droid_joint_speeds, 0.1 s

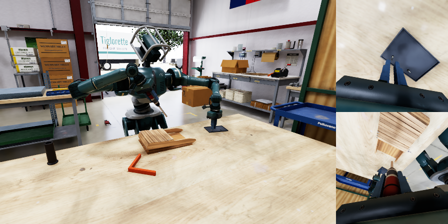R joints 88 56 -65 123 -65 76 -56, 358 -100 275, 0 58 -81, -82 -47 -33, 30. L joints 71 70 -86 111 -101 80 -130, 401 334 35, 0 0 -100, -16 99 0, 11. Torso joints 323. Base. Camera 1267 -503 512, -84 46 -30, 48 88 1

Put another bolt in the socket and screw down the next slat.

[0.00, 0.00, 0.00, 0.00, 0.00, 0.00, 0.00, 1.00, -0.04, 0.03, -0.02, 0.08, -0.04, -0.03, 0.06, 0.90, 0.000, 0.000, 0.000, 0.00]
